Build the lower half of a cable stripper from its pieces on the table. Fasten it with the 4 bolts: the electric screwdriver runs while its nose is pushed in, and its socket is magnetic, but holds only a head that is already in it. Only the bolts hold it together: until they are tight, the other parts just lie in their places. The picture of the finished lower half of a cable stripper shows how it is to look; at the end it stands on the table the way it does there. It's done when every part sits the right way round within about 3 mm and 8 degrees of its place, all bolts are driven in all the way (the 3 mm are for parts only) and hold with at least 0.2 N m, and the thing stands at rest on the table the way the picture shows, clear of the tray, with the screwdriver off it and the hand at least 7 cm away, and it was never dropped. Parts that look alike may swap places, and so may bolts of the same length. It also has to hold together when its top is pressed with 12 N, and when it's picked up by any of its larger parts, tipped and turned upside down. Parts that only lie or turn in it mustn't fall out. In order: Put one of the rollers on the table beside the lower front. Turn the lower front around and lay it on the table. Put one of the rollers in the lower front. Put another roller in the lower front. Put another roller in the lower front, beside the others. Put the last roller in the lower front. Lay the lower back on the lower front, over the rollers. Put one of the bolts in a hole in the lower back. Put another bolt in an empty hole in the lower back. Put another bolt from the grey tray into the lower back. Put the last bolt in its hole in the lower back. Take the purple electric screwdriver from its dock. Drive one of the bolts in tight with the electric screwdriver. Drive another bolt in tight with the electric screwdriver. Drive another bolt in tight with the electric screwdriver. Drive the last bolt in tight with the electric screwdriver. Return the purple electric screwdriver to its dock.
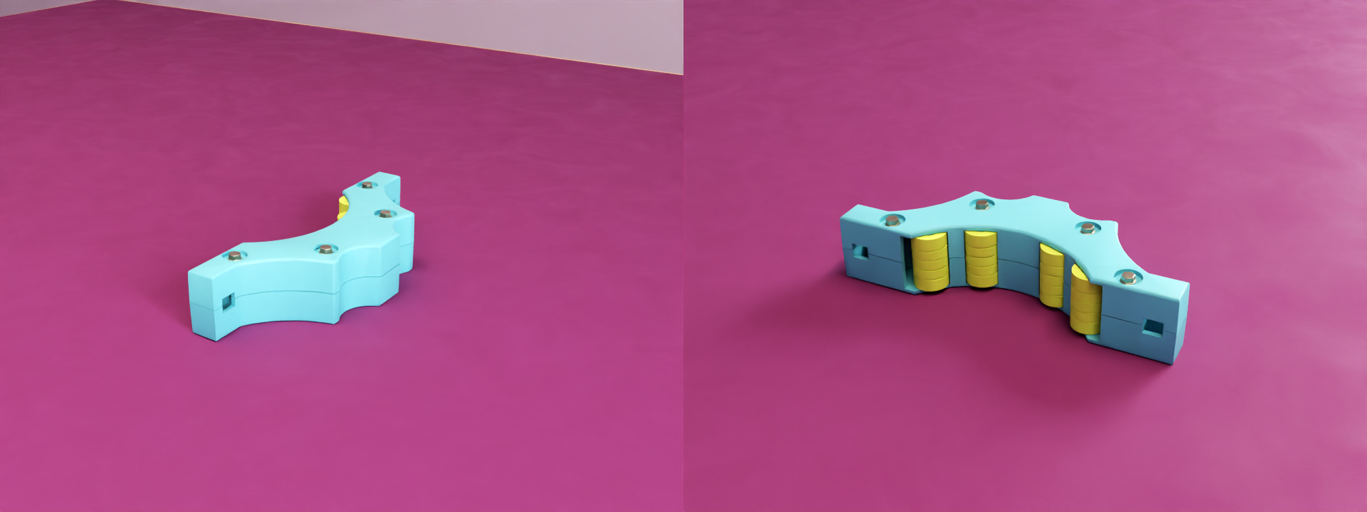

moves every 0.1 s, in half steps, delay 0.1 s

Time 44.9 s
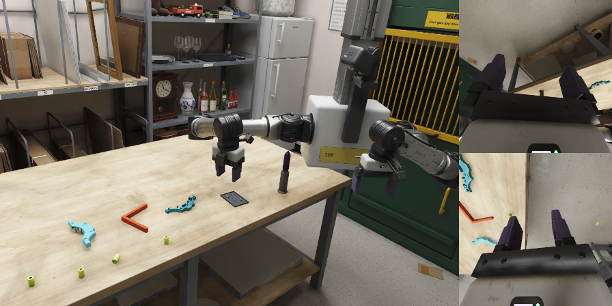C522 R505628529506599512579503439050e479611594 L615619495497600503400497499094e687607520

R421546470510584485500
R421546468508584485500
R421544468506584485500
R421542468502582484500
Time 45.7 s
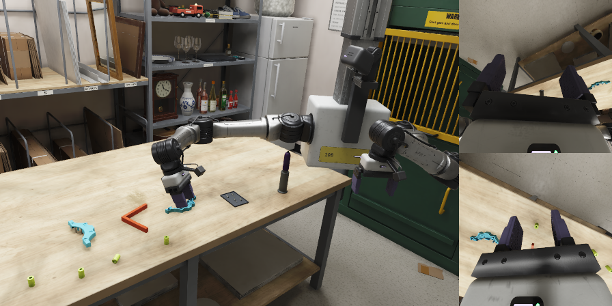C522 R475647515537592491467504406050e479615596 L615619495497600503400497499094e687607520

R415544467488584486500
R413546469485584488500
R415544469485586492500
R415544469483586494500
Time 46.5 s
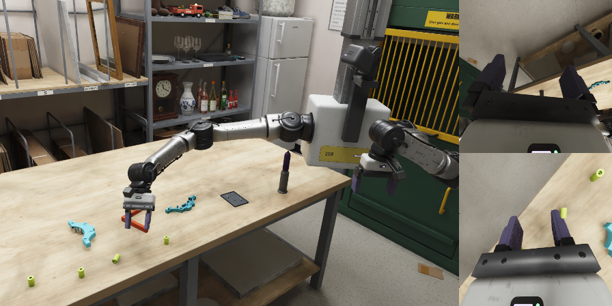C522 R438666499500580439400503503050e479619596 L615618495497600503400497499094e687606520

R432548479485570506500
R443550487487558506500
R461548489491538505500e513522463
R479542491496520503500
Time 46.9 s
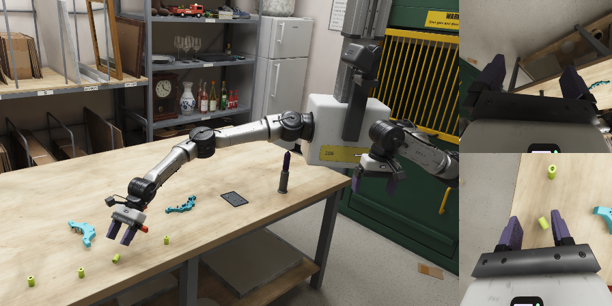C522 R423677494468573440413502549050e482625588 L615619495497600503400497499094e687606520

R491530495498510504500
R498522500
R500514500
R500504500
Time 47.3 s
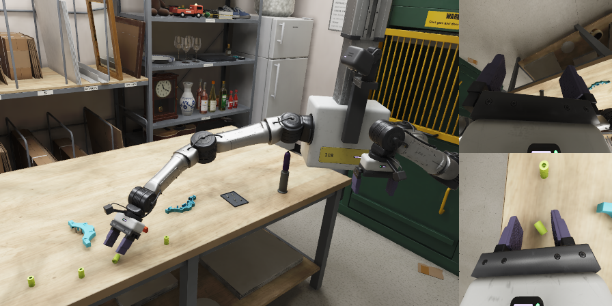C522 R422684493463572441416502554050e483628584 L615619495497600503400497499094e687607520

hold
hold
hold
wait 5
R498504500
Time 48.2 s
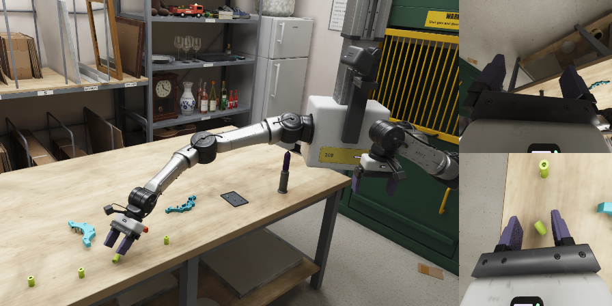C522 R422684493463572441416502554050e484628584 L615619495497600503400497499094e687607520

R496510501
R498520502
R499530504
R499534504
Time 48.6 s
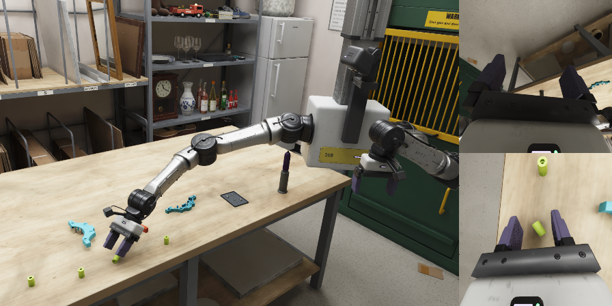C522 R421687493463572441416502554050e484630583 L615619495497600503400497499094e687607520

R500530502
R500522500
R498514500500500500477
hold
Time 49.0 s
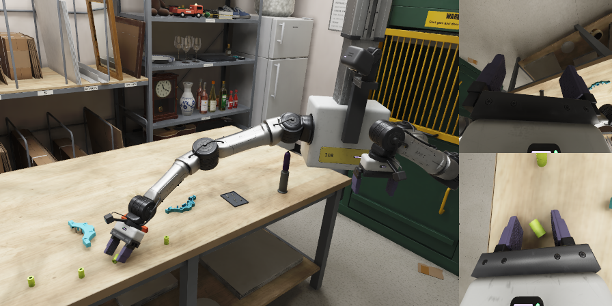C522 R421693494463572441416502554050e486633581 L615619495497600503400497499094e687607520

R498504500
hold
R500502498500500500465
R500500500
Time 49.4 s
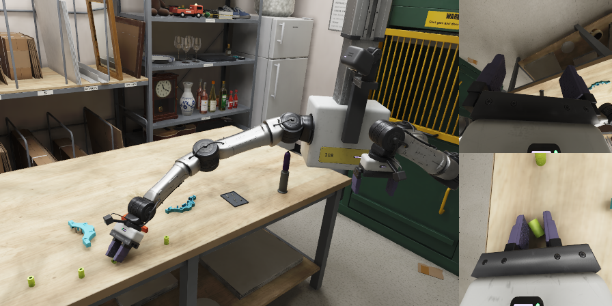C522 R421693494463572441416502554023e487635580 L615619495497600503400497499094e687607520

hold
hold
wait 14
R502494500
R502486500
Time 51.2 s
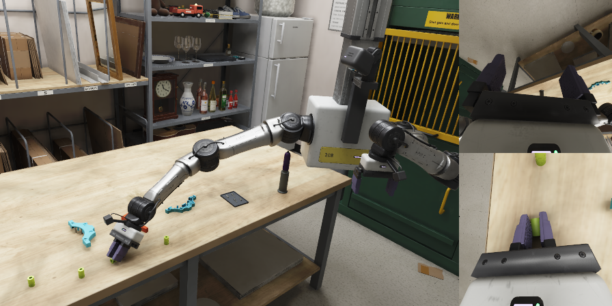C522 R421693494463572441416502554016e487635580 L615619495497600503400497499094e687607520

R502474502500498500500
R503464506
R512456518500492500500
R524454533500486500500
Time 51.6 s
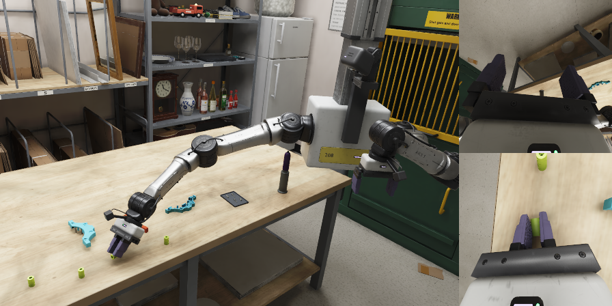C522 R421688494464572440415502553016e484630583 L615619495497600503400497499094e687607520

R538464553500478498500
R550478567500472498500
R559488578500468500500
R562492583500466500500
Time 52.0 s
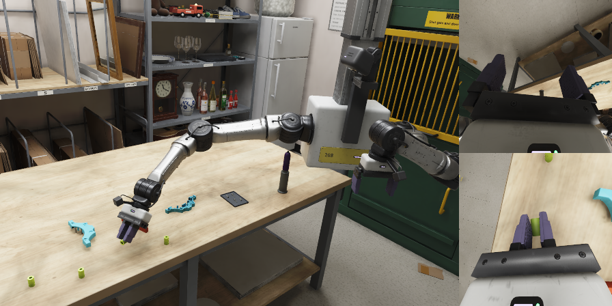C522 R429681505473572436409501540016e478620601 L615619495497600503400497499094e687607520

R566494583500464498500
R569494579500464498500
R573496578500466500500
R576498580500468500500
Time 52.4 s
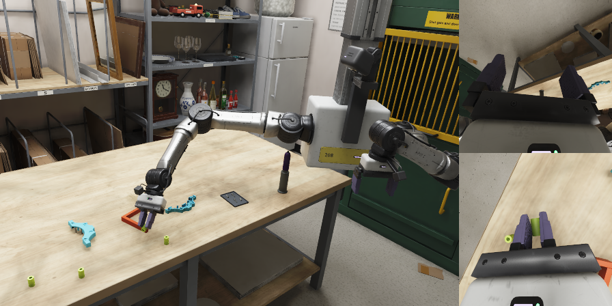C522 R443679523490572431401501516016e477608619 L615619495497600503400497499094e687607520

R579502579500468498500
R575506574500468498500
R569512563500470498500
R558520552500474500500
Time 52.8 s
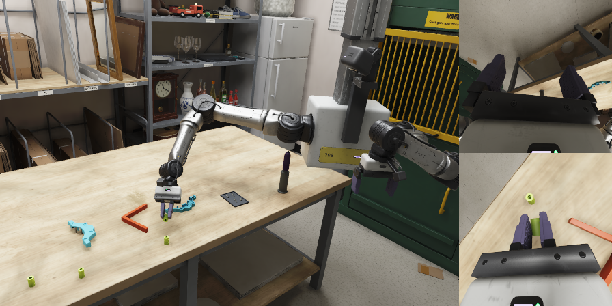C522 R459679541506572431400501493016e480604636 L615619495497600503400497499094e687607520

R542528534498482500500
R525532521500490500500e504526519
R513528512500494500500
R505520505
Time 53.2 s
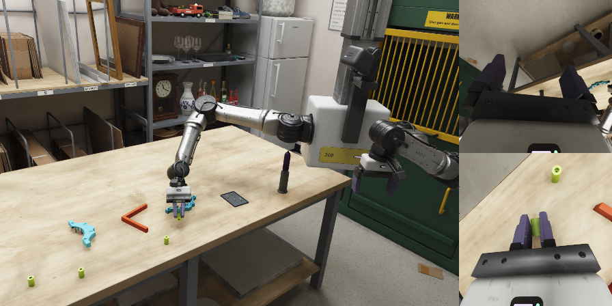C522 R469685550516572432402502479016e482608644 L615619495497600503400497499094e687607520

R502514502
hold
hold
hold
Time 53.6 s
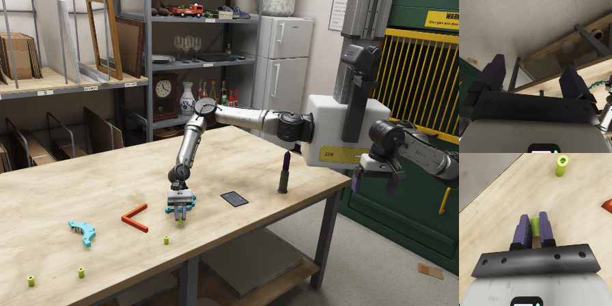C522 R469688551516571432402501478016e482610645 L615619495497600503400497499094e687607520

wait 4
R500502500
R500506502
R500512502498500500500
R499516504
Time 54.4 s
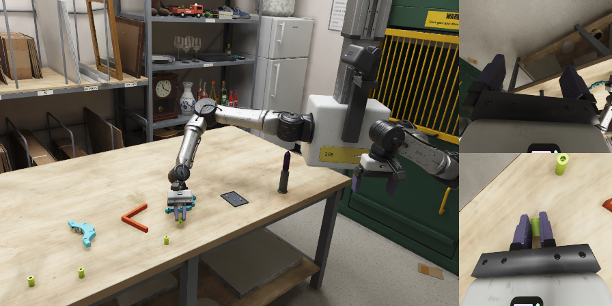C522 R469689551516571432402502478016e482611645 L615619495497600503400497499094e687607520

R501518506498500500500
R501518504
R500514502498500500500
R498508502
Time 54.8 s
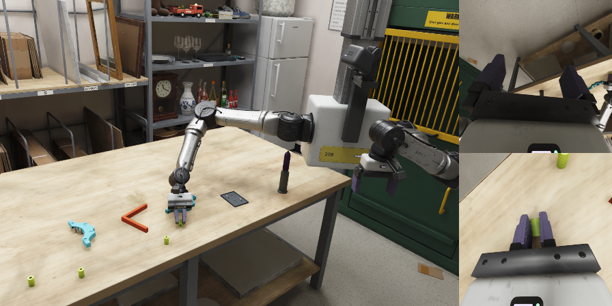C522 R470692552517570431402501478016e482614645 L615619495497600503400497499094e687607520

R498504502
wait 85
R500500500500500500534
hold
hold
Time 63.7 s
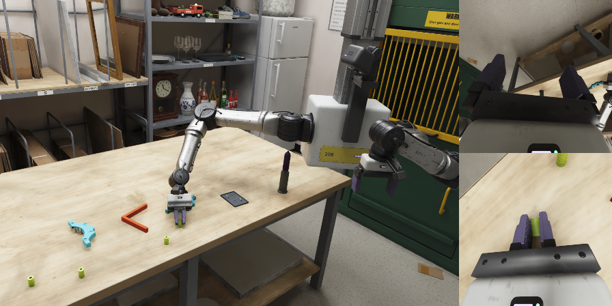C522 R469693552517570430402501478016e482615645 L615619495497600503400497499094e687607520

hold
hold
hold
hold
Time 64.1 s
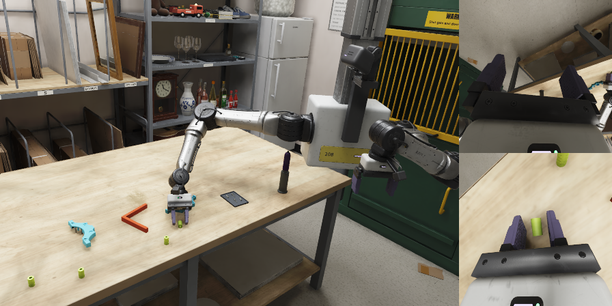C522 R469693552517570430402501478042e482615645 L615619495497600503400497499094e687607520

hold
hold
R500494500
R500486500
R500472500
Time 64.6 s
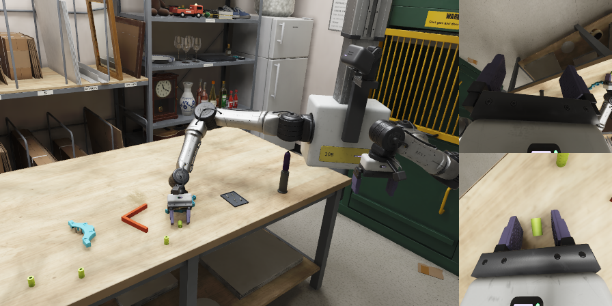C522 R469693552517570430402501478050e482615645 L615619495497600503400497499094e687607520

R500460500
R498452500
R498448500
R498456500
